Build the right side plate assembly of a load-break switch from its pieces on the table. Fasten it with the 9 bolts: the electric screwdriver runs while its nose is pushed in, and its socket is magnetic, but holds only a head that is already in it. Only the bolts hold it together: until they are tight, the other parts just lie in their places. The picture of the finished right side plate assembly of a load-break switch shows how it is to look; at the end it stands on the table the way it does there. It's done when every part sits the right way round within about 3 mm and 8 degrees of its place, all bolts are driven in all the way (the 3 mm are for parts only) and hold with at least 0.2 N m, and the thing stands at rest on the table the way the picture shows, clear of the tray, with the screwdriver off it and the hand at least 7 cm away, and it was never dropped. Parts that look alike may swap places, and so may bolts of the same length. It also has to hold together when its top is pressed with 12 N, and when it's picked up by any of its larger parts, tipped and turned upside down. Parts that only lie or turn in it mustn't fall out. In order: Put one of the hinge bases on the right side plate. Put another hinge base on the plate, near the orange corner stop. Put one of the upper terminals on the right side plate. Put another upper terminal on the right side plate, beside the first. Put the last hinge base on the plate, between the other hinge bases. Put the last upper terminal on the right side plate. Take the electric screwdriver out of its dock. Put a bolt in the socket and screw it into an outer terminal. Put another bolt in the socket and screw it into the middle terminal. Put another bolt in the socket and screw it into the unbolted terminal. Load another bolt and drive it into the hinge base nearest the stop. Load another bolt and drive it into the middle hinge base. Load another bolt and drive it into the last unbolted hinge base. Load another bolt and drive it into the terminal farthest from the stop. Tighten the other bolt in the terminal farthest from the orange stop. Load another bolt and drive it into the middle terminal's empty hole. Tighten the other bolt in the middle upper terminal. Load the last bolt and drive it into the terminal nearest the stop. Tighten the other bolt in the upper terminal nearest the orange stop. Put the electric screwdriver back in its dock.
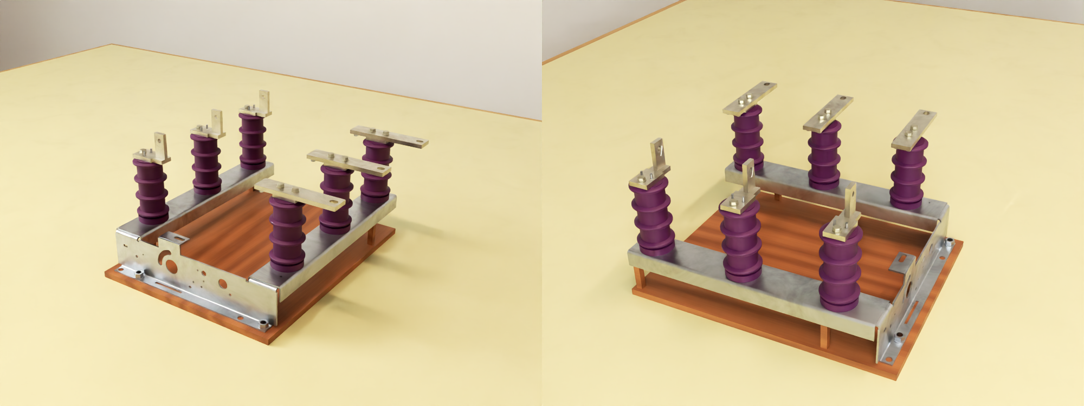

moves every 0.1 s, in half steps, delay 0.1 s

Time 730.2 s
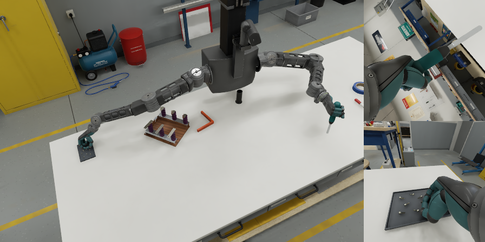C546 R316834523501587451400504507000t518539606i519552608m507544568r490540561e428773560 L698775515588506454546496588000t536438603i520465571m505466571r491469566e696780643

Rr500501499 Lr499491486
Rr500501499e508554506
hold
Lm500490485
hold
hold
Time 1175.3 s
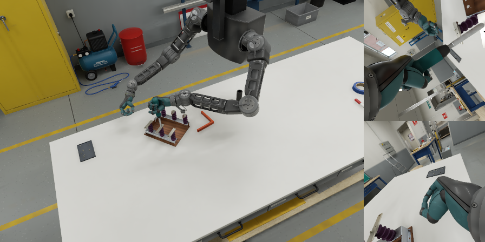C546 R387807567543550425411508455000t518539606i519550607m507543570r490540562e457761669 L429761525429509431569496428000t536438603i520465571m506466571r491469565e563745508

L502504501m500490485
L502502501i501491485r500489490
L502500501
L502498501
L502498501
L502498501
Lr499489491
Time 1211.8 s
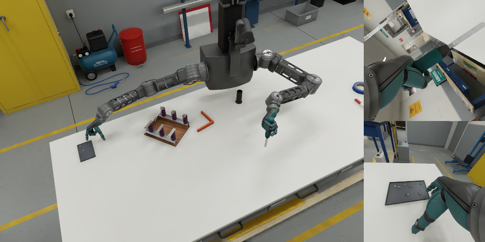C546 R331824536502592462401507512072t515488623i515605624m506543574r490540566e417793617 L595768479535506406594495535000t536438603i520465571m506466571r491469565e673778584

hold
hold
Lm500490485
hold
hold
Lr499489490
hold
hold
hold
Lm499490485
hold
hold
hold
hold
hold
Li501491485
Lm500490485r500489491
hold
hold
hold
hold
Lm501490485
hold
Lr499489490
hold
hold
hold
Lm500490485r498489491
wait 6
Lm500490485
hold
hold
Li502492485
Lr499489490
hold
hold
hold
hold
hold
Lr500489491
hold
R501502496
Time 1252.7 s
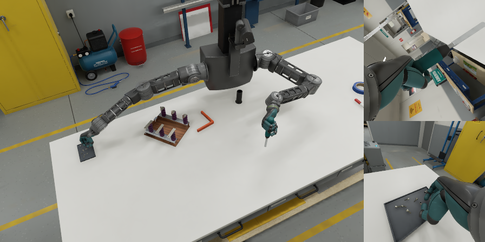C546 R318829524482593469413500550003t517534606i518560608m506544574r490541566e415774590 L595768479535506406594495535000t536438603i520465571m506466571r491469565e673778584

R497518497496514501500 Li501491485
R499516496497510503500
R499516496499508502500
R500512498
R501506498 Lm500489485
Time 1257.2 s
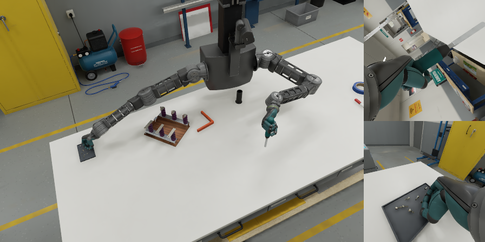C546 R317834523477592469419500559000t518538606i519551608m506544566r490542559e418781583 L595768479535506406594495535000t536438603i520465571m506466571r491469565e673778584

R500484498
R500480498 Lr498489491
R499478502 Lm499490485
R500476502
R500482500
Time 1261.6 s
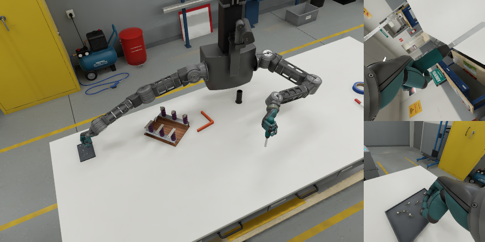C546 R317826523477592469419500559000t518539606i519551608m506544566r490542559e417778585 L595768479535506406594495535000t536438603i520465571m506466571r491469565e673778584

R500468498e502466500 L500466498i501491485
R501462498e500460500 L500462498r499489491e500460500
R500454500e500452500 L500452500e500452500
R500444500e500444500 L500444500e500444502
R500440500e502440500 L500440500e500438502
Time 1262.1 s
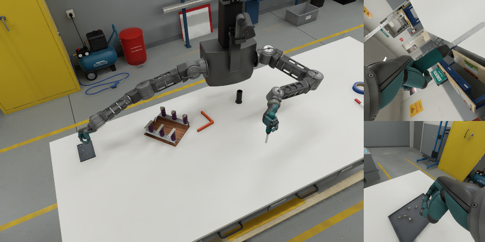C546 R317817523477592469419500559000t518539606i519551608m506544566r490542559e417768585 L595758479535506406594495535000t536438603i520465571m506466571r491469565e673768584

R500434500t501503499e502434500 L500434500m499489485e499432502
R502430500e504428499 L502428500e499428502
R502428500e506426499 L501426498r498489491e497424505
R500426500e507424496 L500424498e497422505
R500424500e509422496 L500424500e495422505
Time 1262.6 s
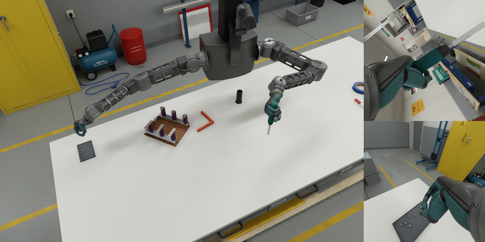C546 R317798523477592469420500559000t518539606i519552608m506544566r490542559e416750585 L595739479535506406594495535000t536438603i519465571m505466571r491469565e673750583

R500424502e511424495 L500426500e496424507
R502428501e513426495 L500428500e494426508
R502432501e515430492 L500430500m500489486e494428508
R502434501e515432492 L500434500e494432508
R501436504e515430492 L500438498e494440508
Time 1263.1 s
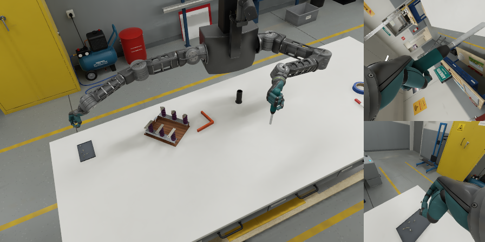C546 R317779522477592469419500559000t518539606i519552608m506544566r490542559e415731586 L595720480535506406594495535000t536438603i519465571m505466571r491469565e673730583

R499438506e513432495 L500446498e494446508
R499442506e513436495 L500454500m501490485r500489490e494452510
R498448509e513442495 L500462500e494462510
R497458511e514454497 L500470500e494470508
R497472511e512468497 L498478500e494478508
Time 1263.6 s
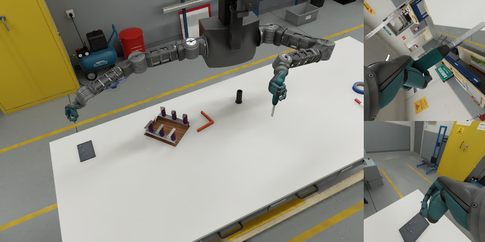C546 R318765521478592469419500559000t518539606i519552608m506544566r490542559e416717585 L595706479535506406594495535000t536438603i519465571m506466571r491469565e673716583

R497486511e512484497 L500488500e494488510
Re512494497 Le494496508
Re514498497 Le494498508
Re514498497 Le494498508
Re513498495 Lr499489491e494498508
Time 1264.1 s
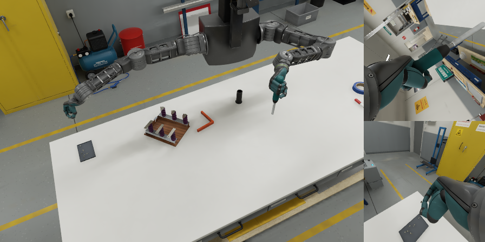C546 R317761522477592469419500559000t518539606i519552608m506544566r490542559e415713585 L595703479535506406594495535000t536438603i519465571m506466571r491469565e673713583

Rt500502499e513500495 Li502492485m500490485e494498508
Re513500495 Le494498508
Re513500495 Le494498510
Re513500495 Le494498510
Re513500495 Lr498489490e494498510
Re513500495 Le494498510
Re513500495 Le494498508
Re513500495 Lm499490485e494500508
Re513500495 Le494500508
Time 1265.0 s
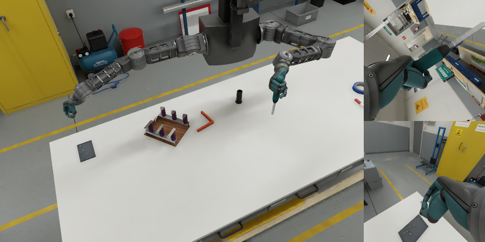C546 R317760523477592469419500559000t518539606i519551608m506544566r490542559e415713586 L595703479535506406594495535000t536438603i520465571m506466571r491469565e673713583

Re513500495 Le494498510
Re513500495 Le494498510
Re513500495 Lr499489491e494498510
Re513500495 Le494498510
Re513500495 Lm500490485e494498510
Re513500495 Le494498510
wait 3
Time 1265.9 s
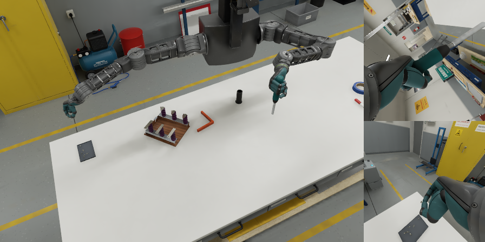C546 R317760523476592468419500559000t518539606i519551608m506544566r490542559e415714587 L595703479535506406594495535000t536438603i520465571m505466571r491469565e673713583

Lm501490485r500489491
hold
R500502502 Li501491485
R505506503
R512510505
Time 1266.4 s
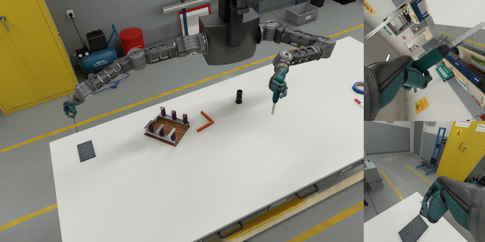C546 R317760523476592468419500559000t518539606i519551608m506544566r490542559e415715587 L595703479535506406594495535000t536438603i520465571m506466571r491469565e673713583

R523514509
R531522515e493544547 Lm500490485r499489490
R536526520
R540528521
R543532522
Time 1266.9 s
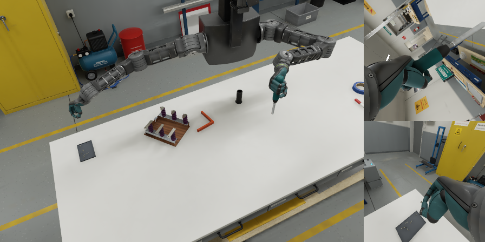C546 R323765526476592468419500559000t518539606i519551608m506544566r490542559e413725598 L595703479535506406594495535000t536438603i520465571m506466571r491469565e673712583

R542532521 L500498500r498489491
R542532521
R542530521
R543530522 Lm499490485
R543532522
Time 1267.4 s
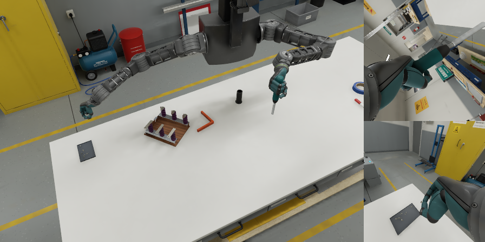C546 R335774532476592468419500559000t518539606i519551608m506544566r490542559e415736611 L595703479535506406594495535000t536438603i519465571m506466571r491469565e673713583

R543532522
R543532522
R540532521 Lm500490485
R542530521
R542530521 Lr500489490
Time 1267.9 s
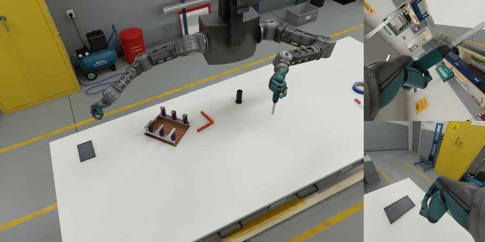C546 R346782538476592468419499559000t518539606i519551608m506544566r490542559e418742622 L595703479535506406594495535000t536438603i519465571m505466571r491469565e673713583

R543530522
R543530522t499502499
R542530521
R542530521 Lm501490485
R542530521
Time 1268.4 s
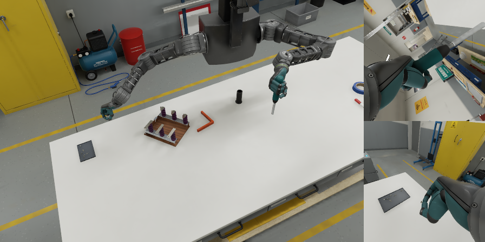C546 R358791544476592468419500559000t518539606i519551608m506544566r490542559e421746631 L595703479535506406594495535000t536438603i519465571m505466571r491469565e673713583

R543532522t500502499
R541532523e508502531 Lr499489491
R541532523e499486529
R540528521e496476524
R537524518e494470518 Lm500490485
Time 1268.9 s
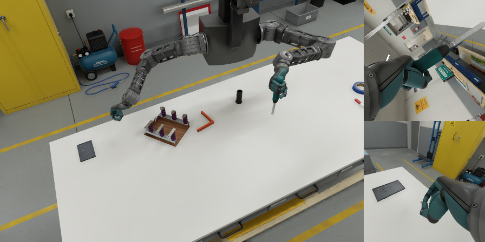C546 R370799550476592468419500559000t517539606i519552608m506544566r490542559e424747639 L595703479535506406594495535000t536438603i520465571m506466571r491469565e673713583

R532522513e493470512 Li502492485
R523516509e491474506
R514508505
R505504503
Re498494500 Lr498489491
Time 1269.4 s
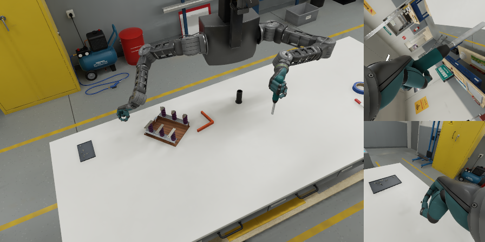C546 R377804554476592468419500559000t517539606i519552608m506544566r490542559e422740642 L595703479535506406594495535000t536438603i520465571m506466571r491469565e673713583

hold
R500500500
hold
Lm499490485
hold
hold
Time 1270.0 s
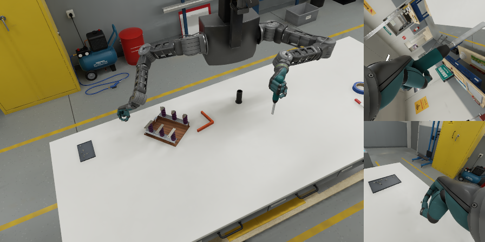C546 R377805554477592468419500559000t517539606i519552608m506544566r490542559e422740642 L595703479535506406594495535000t536438603i520465571m505466571r491469565e673713583

hold
hold
Lr499489490
Lm500490484
hold
hold
Li501491485r500489491
hold
Lm501489485
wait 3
Lr499489491
hold
hold
Lm500489485
hold
Rt501502499
Lr498489491
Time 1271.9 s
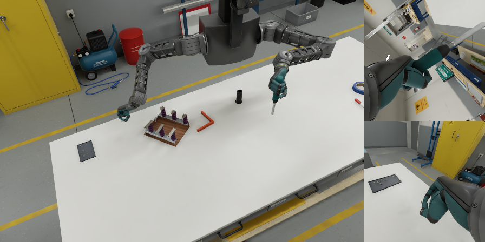C546 R377805554477592468419500559000t517539606i519552608m506544566r490542559e422740642 L595703479535506406594495535000t536438603i520465571m506466571r491469565e673713583

hold
Rt500502499
hold
Lm499489485
Ri501497498
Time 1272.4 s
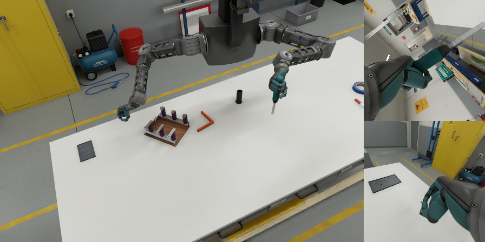C546 R377805554477592468419500559000t518539606i519551608m506544566r490542559e422740642 L595703479535506406594495535000t536438603i519465571m506466571r491469565e673713583

hold
R501500498 Li502491485r499489491
R501500496 B500500499
R502500493 Lm500489486 B500500498
R504500493500498500500 B500500497
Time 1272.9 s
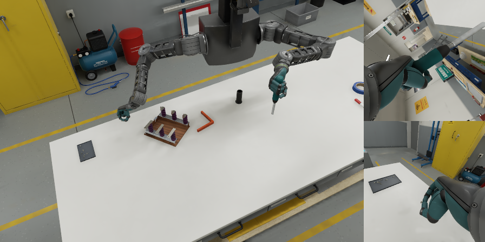C546 R377805554477592468419500559000t518539606i520551608m506544566r490542559e422740642 L595703479535506406594495534000t536438603i520465571m505466571r491469565e673713583

R504500491 Lr500489491 B500500496
R504500491500498500500 B500500495
R505500486 B500500495
R508500484500498500500 Lm501490485 B501500494
R508498484500496500500 B501500493
